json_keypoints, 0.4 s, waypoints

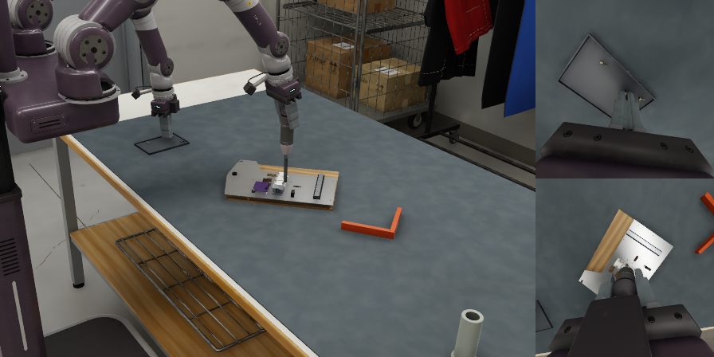R 591 -220 201, 25 -3 -97, -5 -100 1, 36. L 468 249 26, 3 -4 -100, 80 60 0, 2. Base. Camera -430 -1482 845, 54 71 -45, 80 -59 2
{"right": {"points": [560.8, -216.6, 317.0, 592.7, -191.6, 200.6, 589.7, -247.6, 201.3]}, "left": {"points": [465.0, 253.7, 146.3, 476.8, 255.2, 26.4, 459.4, 242.2, 26.5]}, "base": [0.0, 0.0, 0.000]}

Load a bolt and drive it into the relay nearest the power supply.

{"right": {"points": [557.4, -216.5, 351.3, 589.4, -196.0, 235.2, 586.9, -242.0, 235.5]}, "left": {"points": [460.9, 246.8, 190.4, 471.2, 242.4, 70.5, 457.0, 227.6, 71.6]}, "base": [0.0, -0.1, 0.000]}
